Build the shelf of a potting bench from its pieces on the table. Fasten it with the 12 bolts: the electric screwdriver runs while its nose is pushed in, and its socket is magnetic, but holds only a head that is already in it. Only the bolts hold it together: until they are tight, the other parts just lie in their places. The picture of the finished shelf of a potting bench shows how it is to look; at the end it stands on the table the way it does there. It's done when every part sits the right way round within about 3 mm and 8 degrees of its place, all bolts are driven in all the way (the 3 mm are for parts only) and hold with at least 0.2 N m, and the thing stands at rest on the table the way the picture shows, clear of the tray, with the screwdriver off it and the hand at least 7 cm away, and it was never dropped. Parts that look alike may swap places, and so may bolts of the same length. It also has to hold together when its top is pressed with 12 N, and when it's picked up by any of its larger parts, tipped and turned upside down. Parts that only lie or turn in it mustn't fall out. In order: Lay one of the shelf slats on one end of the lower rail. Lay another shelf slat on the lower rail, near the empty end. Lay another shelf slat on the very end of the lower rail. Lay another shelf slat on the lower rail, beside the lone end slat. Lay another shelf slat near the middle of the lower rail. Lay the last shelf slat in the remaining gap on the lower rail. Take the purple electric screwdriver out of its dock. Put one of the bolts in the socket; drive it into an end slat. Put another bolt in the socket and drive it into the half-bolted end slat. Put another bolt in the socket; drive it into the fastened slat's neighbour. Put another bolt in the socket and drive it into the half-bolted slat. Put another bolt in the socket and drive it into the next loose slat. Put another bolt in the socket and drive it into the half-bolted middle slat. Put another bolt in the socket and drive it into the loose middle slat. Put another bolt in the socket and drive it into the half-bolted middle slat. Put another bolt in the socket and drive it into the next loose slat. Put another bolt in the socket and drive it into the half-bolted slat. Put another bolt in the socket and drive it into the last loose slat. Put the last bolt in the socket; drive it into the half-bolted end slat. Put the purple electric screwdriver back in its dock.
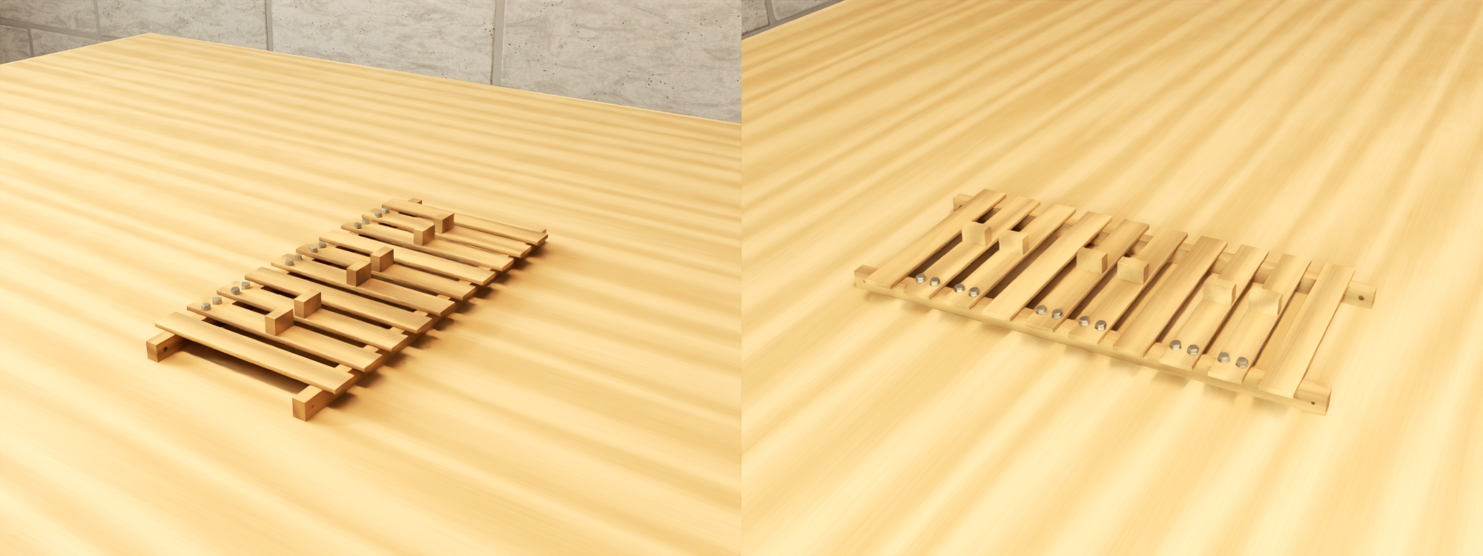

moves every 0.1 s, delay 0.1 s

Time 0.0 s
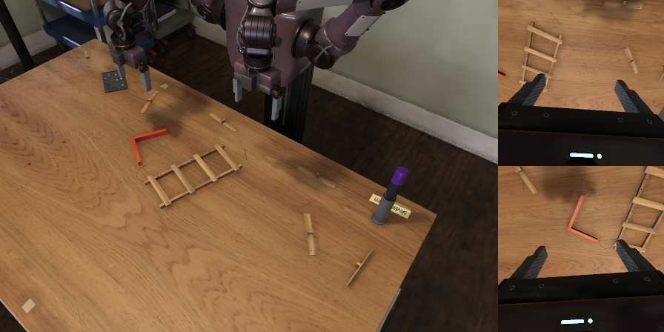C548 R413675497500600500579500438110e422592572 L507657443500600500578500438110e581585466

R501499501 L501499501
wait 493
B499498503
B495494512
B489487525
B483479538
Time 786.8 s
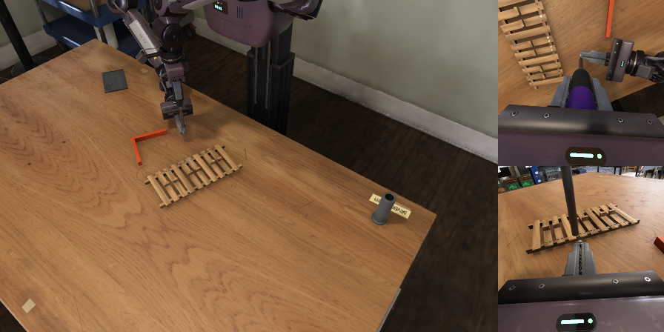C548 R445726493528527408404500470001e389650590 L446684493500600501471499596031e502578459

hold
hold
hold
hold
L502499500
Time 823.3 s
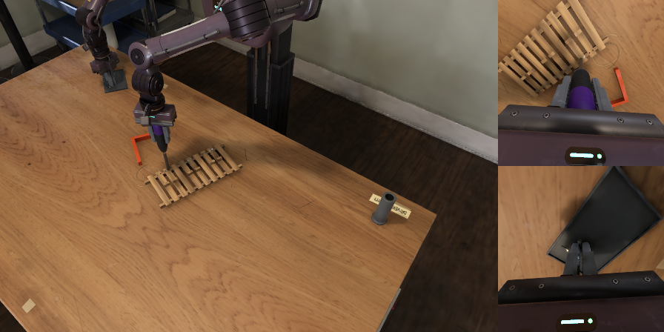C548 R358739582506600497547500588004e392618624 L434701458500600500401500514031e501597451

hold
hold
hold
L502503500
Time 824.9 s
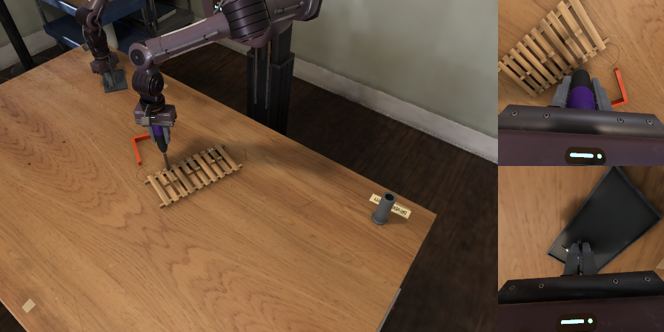C548 R358739582506600497547500588004e392618624 L434702458500600500401500513031e501597451

L501504500
hold
L502503500
hold
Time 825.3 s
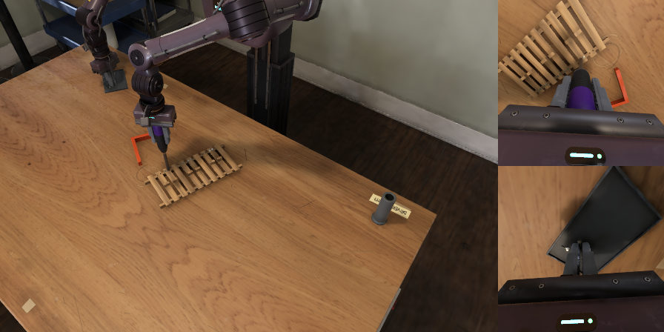C548 R359739582506600497547500588004e392618624 L434702458500600500401500514031e501597451

hold
hold
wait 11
R500499501
hold
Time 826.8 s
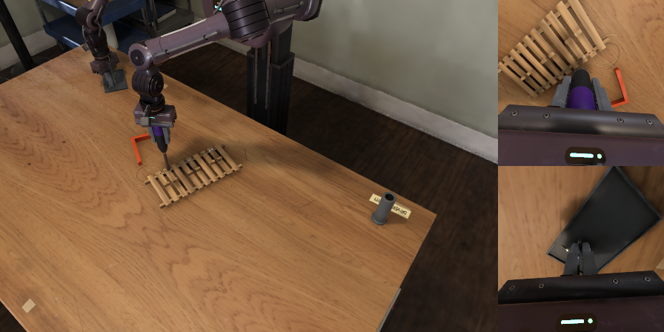C548 R358739582506600497547500588004e392618624 L434702458500600500401500514031e501597451

R499499501
R499499501
hold
R501501500
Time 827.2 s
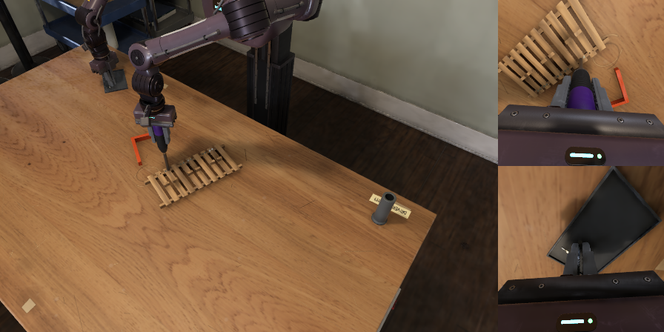C548 R358739583506600497547500588004e392618624 L434702458500600500401500514031e501597451

R501501500500500500495
hold
hold
hold
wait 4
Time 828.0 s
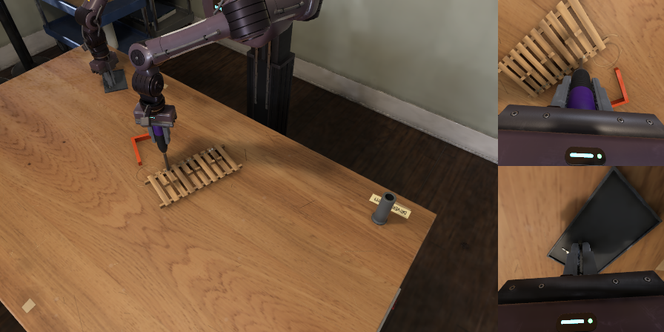C548 R358739583506600497547500588004e392618623 L434702458500600500401500514031e501597451

hold
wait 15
R501500500
R501496500
R502491499500499500500
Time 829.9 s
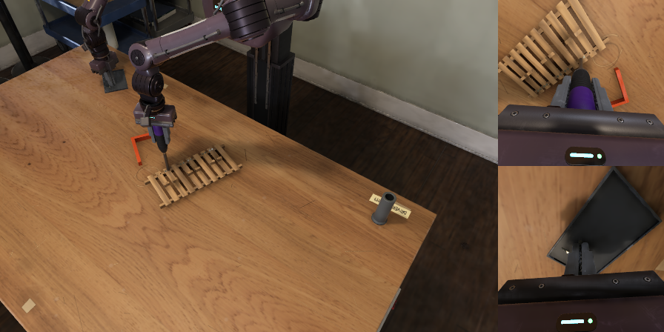C548 R358739583506600497547500588001e392618623 L434702458500600500401500514031e501597451

R506485494499497500500
R512481488497493500500
R521482479494487500500
R529486470492482500500
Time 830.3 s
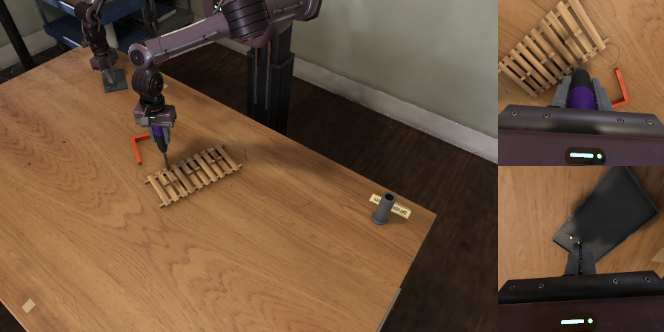C548 R361732579506600494539503592001e394615626 L434702458500600500401500514031e501597451

R531491466491480500500
R532494466490480500500
R533496466489480501500
R533497466489479502500
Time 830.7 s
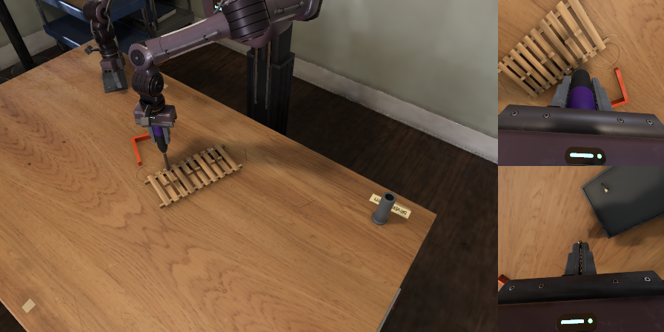C548 R374729564509598482510517598001e395613627 L434702458500600500401500514031e501597451

R533497467490479502500
R532497467490480503500
R532497466489481504500
R532497466489481504500
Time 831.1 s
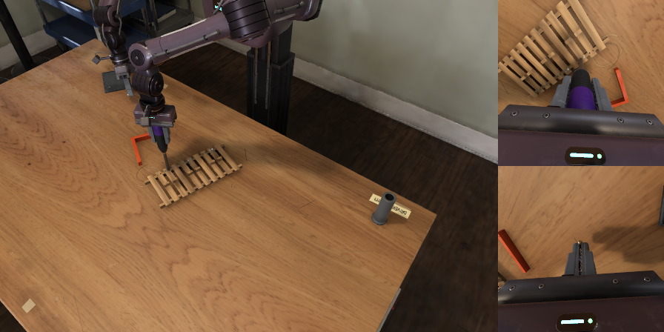C548 R388728549512595471478531592001e394614626 L434702458500600500401500514031e501597451

R532498467489481505500
R533498466488481506500
R533499466488481506500
R532499467489481507500
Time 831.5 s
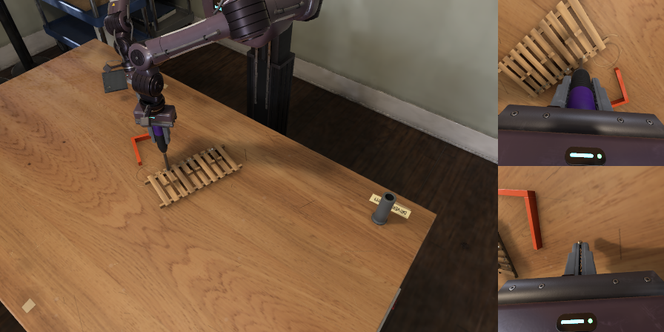C548 R402727534515590459450543575001e392619623 L434702458500600500401500514031e501597451

R532499467488482508500
R533499467488482508500e493517482
R533499467488483508500
R532498466488483509500
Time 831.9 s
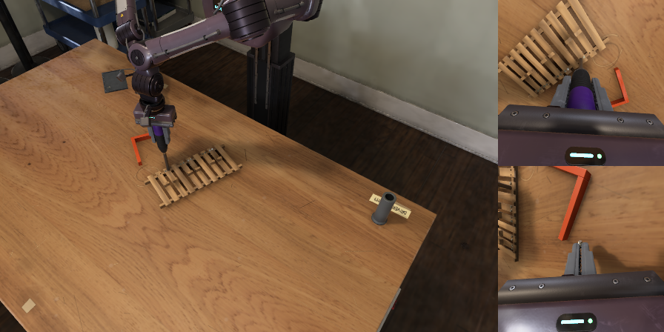C548 R416727519518584448427546550001e389626617 L434702458500600500401500514031e501597451

R533499467488483510500
R533499467488484510500
R533500467487484511500
R533500467487485511500
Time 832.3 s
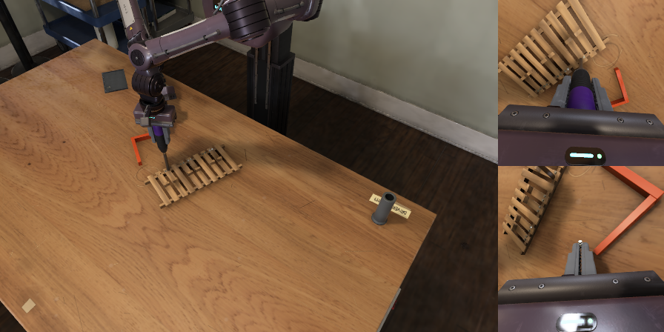C548 R430727503520576438411540521001e387636607 L434702458500600500401500514031e501597451

R533499467487485511500e501523471
R531499467487485512500
R531500467487486513500
R532502468487487513500
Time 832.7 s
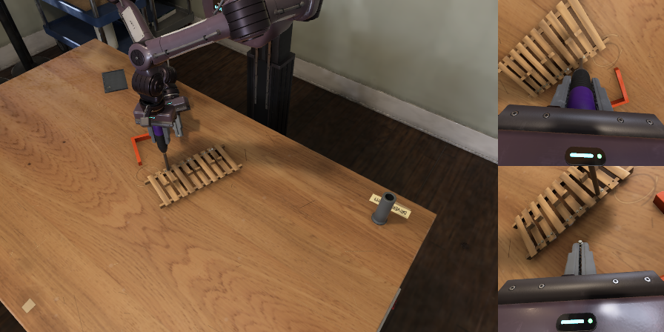C548 R443727488522567429403524492001e387646595 L434702458500600500401500514031e501597451

R529503471488489512500
R524504476490490510500
R518506482493493508500
R513509487495495506500
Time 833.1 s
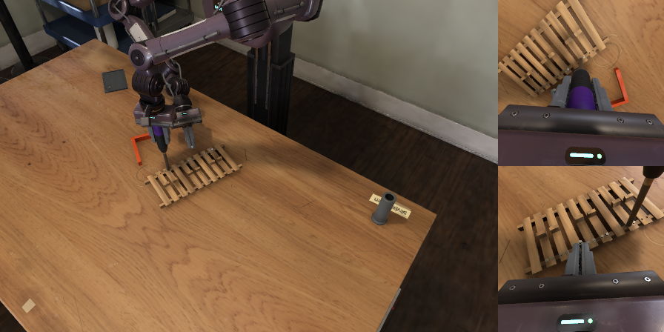C548 R455729476524559423404505474001e391656583 L434702458500600500401500514031e501597451

R508509493497497503500
R504507498
R501506500
R501505500
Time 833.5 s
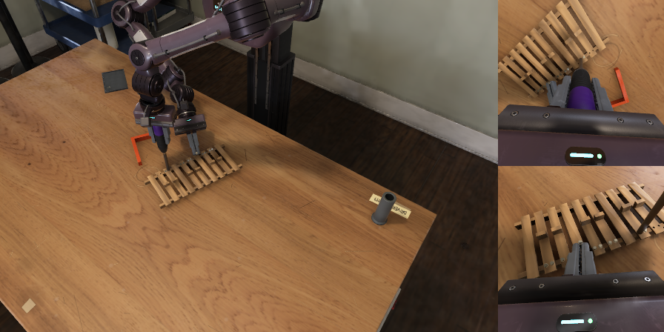C548 R457733473524557422405500470001e394660579 L434702458500600500401500514031e501597451

R501504501
R500503502
R500503502
R500504502
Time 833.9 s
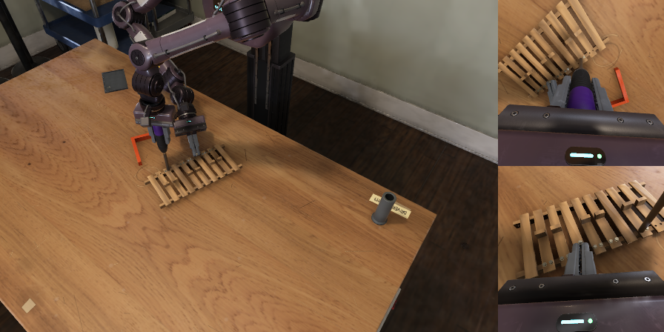C548 R457734473525557421405500470001e395660579 L434702458500600500401500514031e501597451

hold
R500504502501500501500
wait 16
L501502501
L501501501
L501500501
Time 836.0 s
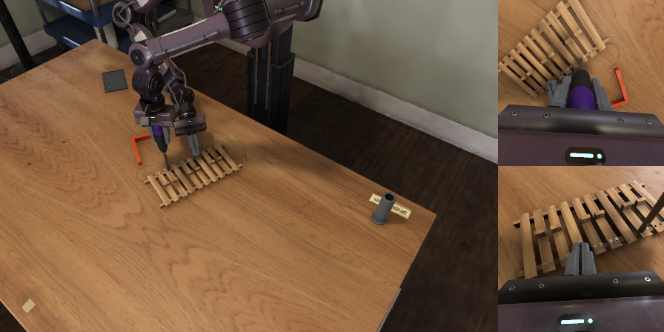C548 R457734473524556421405500470001e395661579 L434701458500600500401500514031e501597451

L501498500
L501496500
L501494501
R500503502 L501489501
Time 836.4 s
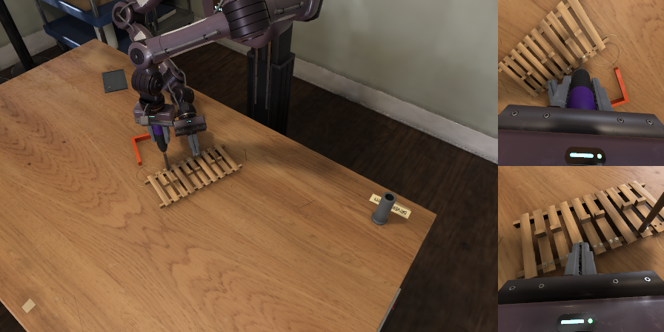C548 R457734473525556421405500470001e395661579 L434701458500600500401500514031e501597451

R500502501 L501484501
R500499501 L502485500
R501497501 L501488501500501500500
R501494500 L502487506500505500500
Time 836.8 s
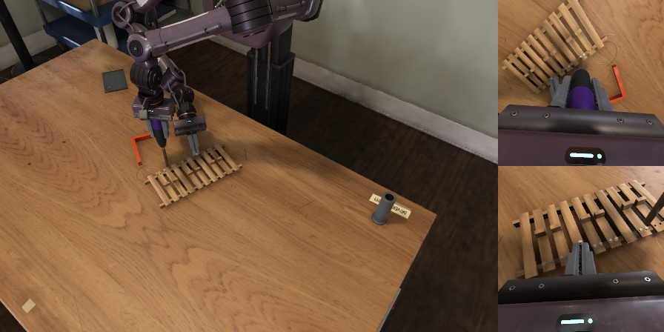C548 R457734474524557422405500470001e395660579 L434695459500600500401500514031e502594451

R501491500 L505484512500511500500
R498488505498500499500 L508483521500519500500
R495484511495500499500 L510483529500526500500
R489486521491500498500 L512485533500530500500
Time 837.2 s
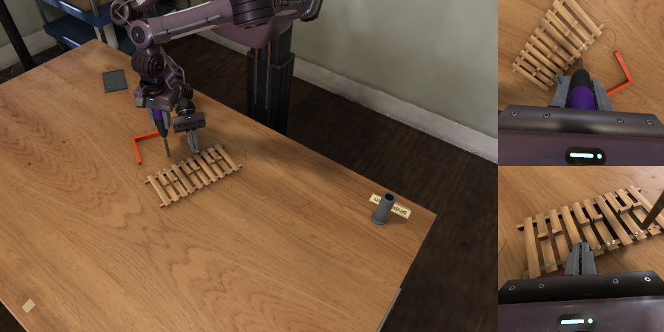C548 R456729475525556421404500470001e393659581 L436689465500600500406500535031e504589452

R483490531488500496500 L512487534500531500500e500483508
R481495534486500495500 L511489535500531500500
R482498530487500496500 L511490535500531500500
R486500524489500497500 L511491531500529500500
